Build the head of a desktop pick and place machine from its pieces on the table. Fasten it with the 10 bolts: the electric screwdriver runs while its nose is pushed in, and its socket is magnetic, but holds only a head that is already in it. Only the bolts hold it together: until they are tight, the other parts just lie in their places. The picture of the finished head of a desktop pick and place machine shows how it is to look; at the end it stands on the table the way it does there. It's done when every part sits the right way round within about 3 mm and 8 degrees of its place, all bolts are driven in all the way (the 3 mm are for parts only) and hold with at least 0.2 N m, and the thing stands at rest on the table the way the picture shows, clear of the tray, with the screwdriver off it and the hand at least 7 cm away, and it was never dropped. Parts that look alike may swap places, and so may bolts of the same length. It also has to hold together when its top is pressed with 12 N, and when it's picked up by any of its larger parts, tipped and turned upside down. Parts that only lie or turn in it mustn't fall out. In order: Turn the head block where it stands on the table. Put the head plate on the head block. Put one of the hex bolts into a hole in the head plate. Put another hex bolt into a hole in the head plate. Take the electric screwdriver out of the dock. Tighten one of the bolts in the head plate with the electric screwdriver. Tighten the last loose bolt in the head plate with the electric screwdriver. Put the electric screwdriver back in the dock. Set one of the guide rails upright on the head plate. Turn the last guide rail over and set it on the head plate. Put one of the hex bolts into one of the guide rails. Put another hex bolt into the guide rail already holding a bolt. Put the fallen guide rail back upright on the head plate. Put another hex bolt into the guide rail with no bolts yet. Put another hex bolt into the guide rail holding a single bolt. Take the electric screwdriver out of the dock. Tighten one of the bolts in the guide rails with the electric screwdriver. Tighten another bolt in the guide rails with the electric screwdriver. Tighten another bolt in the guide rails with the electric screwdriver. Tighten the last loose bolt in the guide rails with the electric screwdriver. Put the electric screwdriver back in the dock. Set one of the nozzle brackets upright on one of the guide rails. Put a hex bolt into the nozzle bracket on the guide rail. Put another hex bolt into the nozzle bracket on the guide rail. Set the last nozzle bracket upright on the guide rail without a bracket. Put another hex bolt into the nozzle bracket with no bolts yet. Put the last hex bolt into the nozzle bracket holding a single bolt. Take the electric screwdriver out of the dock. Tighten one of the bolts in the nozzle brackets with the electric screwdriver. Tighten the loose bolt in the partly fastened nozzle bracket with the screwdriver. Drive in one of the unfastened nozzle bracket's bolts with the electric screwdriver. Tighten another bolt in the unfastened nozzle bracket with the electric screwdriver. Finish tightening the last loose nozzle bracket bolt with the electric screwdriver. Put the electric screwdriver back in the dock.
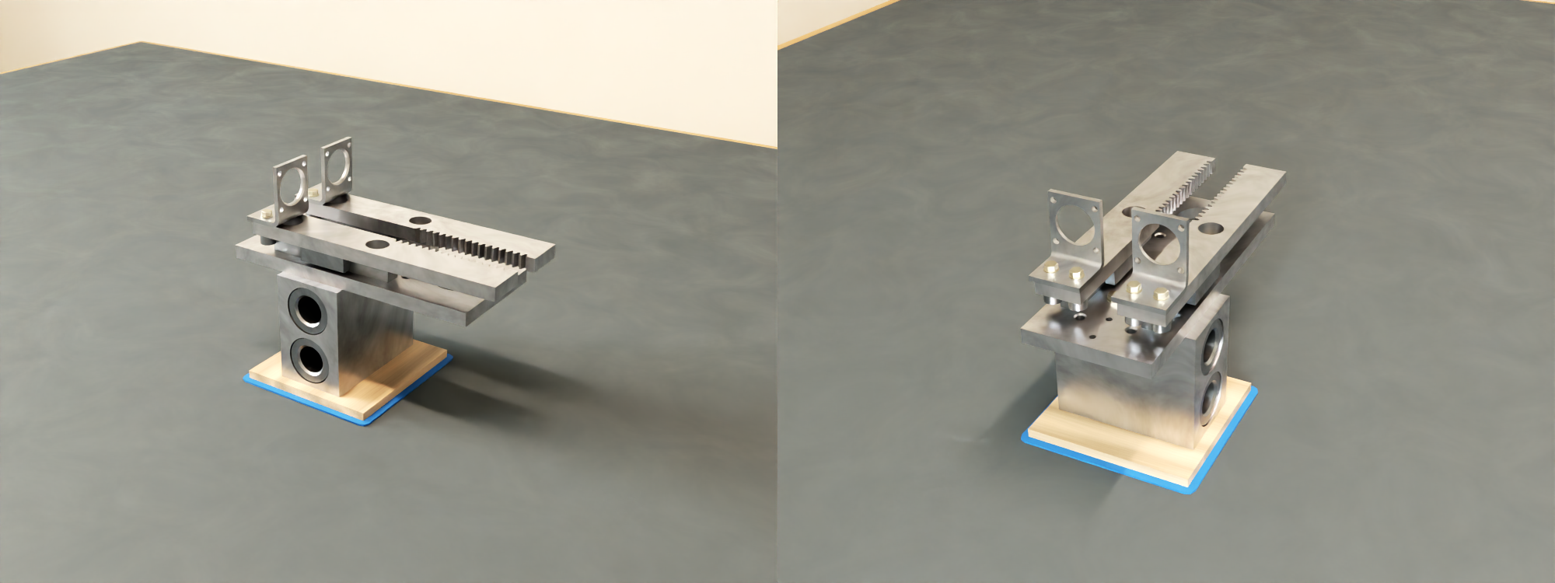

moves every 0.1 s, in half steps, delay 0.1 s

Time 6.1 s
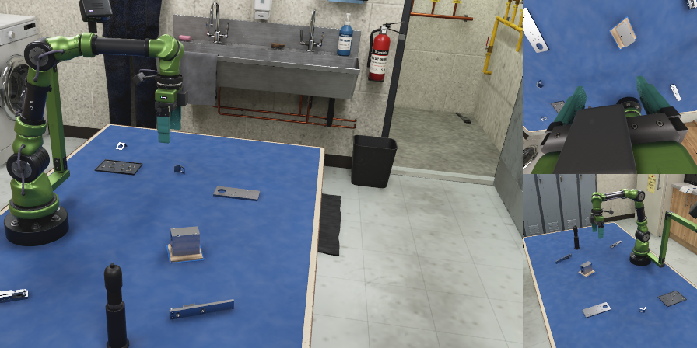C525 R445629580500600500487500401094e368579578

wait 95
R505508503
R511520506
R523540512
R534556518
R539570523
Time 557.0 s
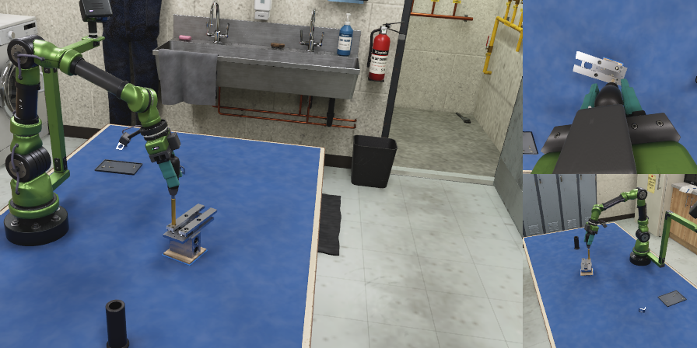C525 R452652557535594501500501400040e360577575

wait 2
R500500502
R500502502
hold
R498502500
hold
R500500500
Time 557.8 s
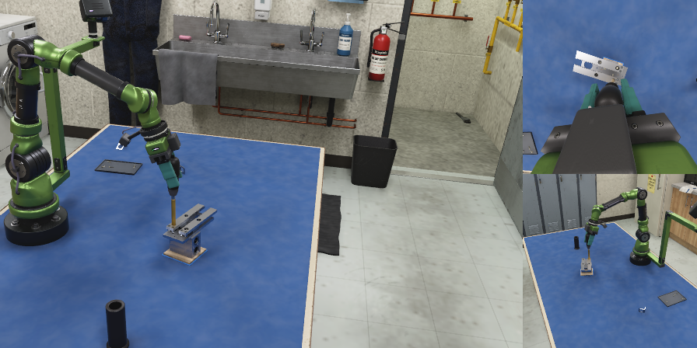C525 R452653558535594501500501400040e360577575

R500500500
R500502500
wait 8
R500500500500506500500
R500500498500516500500
R500500498500524500500
R500500498500528500500
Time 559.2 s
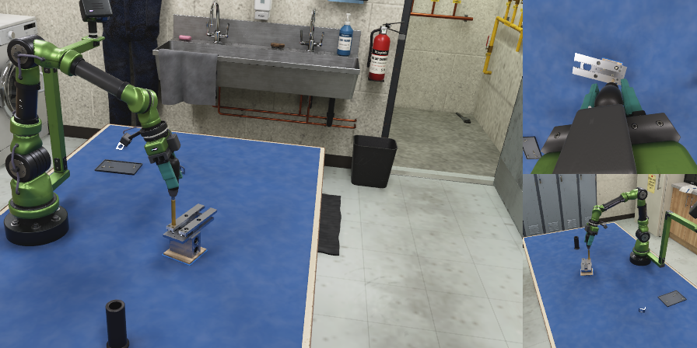C525 R452653557535594498492501400040e360577575

R502500498500528500500
R502500498500528500500
R500500498500530500500
R500498498500528500500
R500498498500528500500
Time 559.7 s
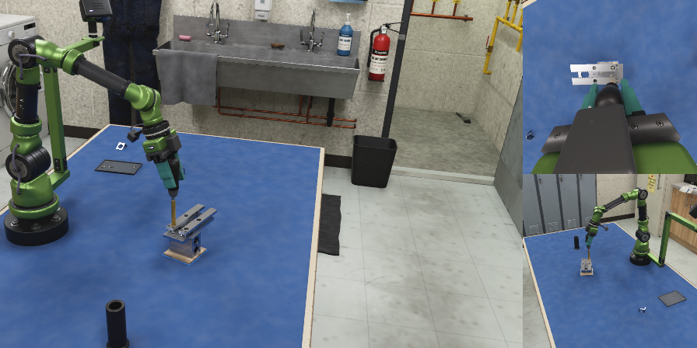C525 R452653557533594489465501406040e360577576

R500498498500528500500
R500498498500528500500
R498498498500528500500
R498498498500528500500
R498500498500528500500
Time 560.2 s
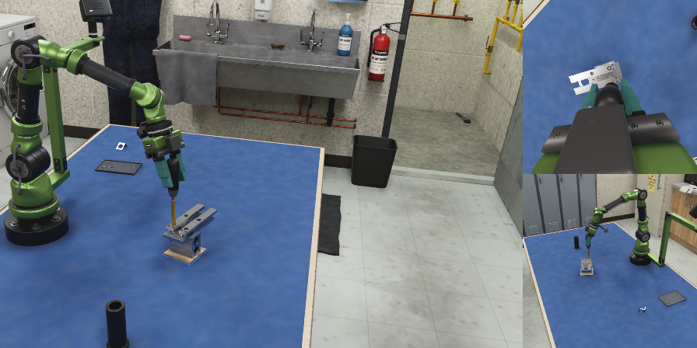C525 R452653556528594480440501420040e362578576

R500500498500528500500
R500498498500528500500
R500498498500528500500
R500498498500528500500
R500500500500524500500
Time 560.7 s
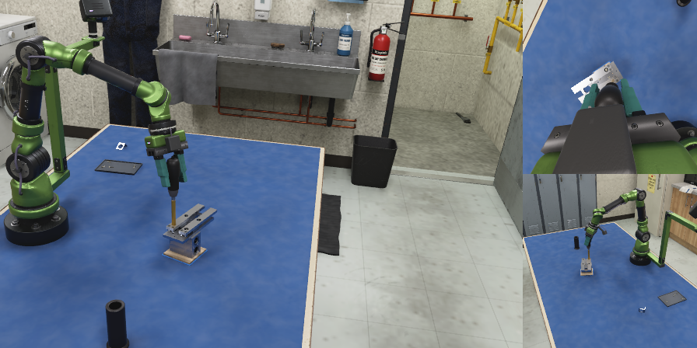C525 R452653556522594473421501439040e365578576

hold
R500502500
R500504500
R500506500
R500510500
R500512500
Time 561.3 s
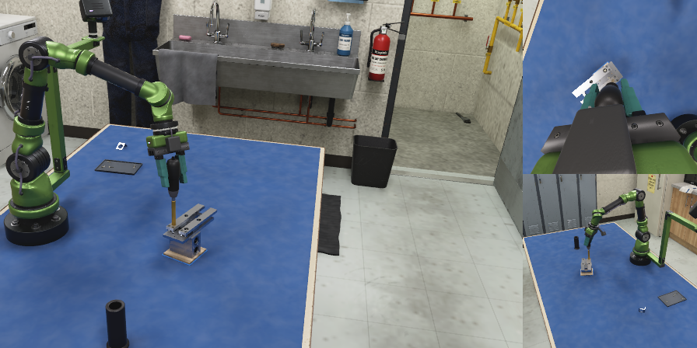C525 R452654556520594472418501443040e366578576

R500512500
R500514500
hold
hold
hold
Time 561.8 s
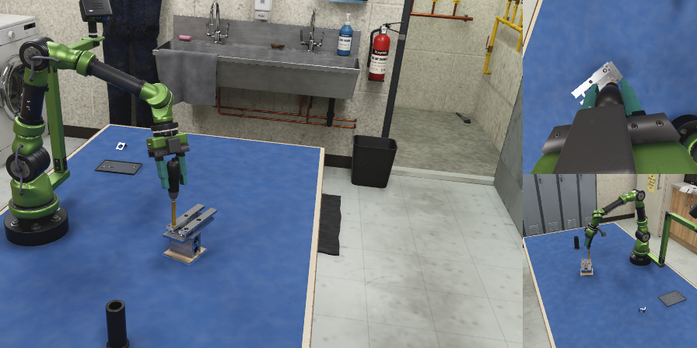C525 R452655556520594472418501443040e366579576

hold
hold
hold
hold
hold
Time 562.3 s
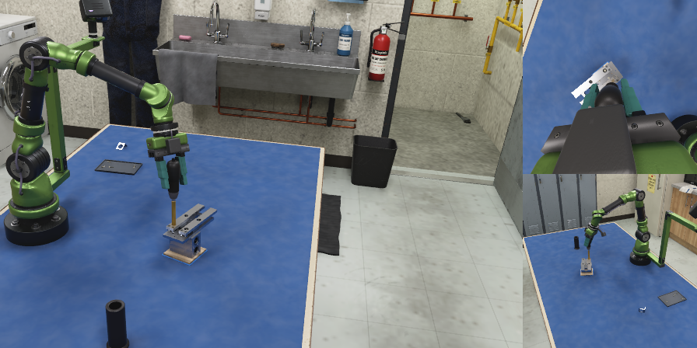C525 R452655556520594472418501443040e366579576

hold
hold
hold
hold
hold
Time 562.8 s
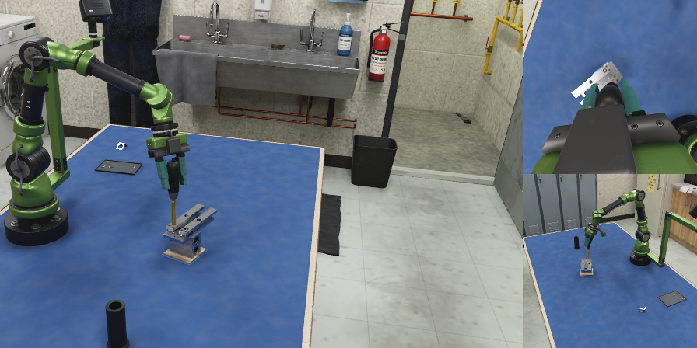C525 R452655556520594472418501443040e366579576

hold
hold
hold
hold
hold
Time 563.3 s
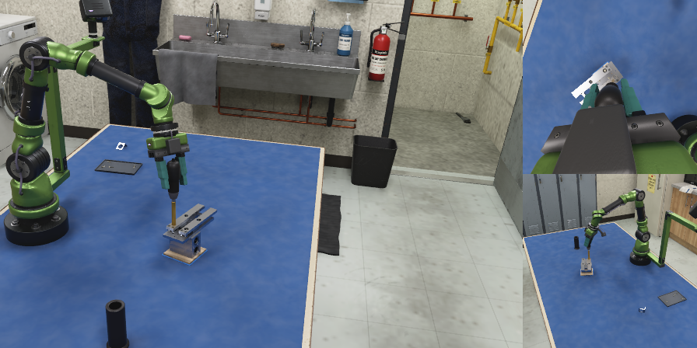C525 R452655556520594472418501443040e366579576

hold
R498512500
R498514500
hold
R500512500
